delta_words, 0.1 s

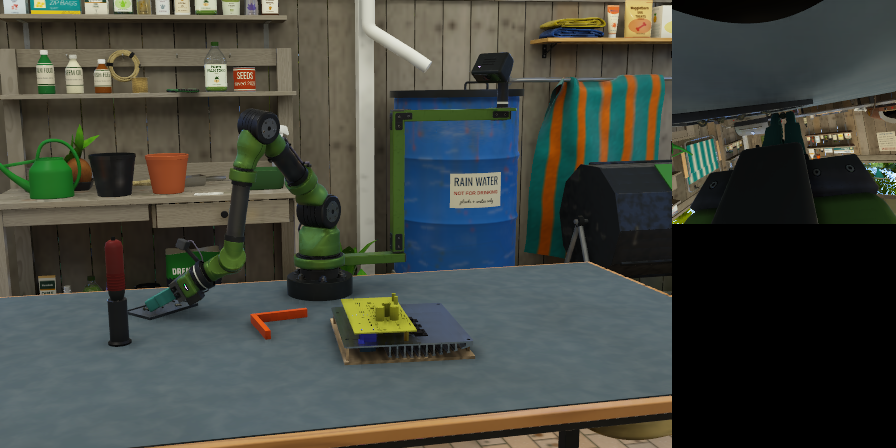R -435 482 1705, -87 49 6, -7 0 -100, 8. Camera 510, 0 17 99, 100 1 0

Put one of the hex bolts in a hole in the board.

R right 9 up 23 near 5 tipright 2 close 8
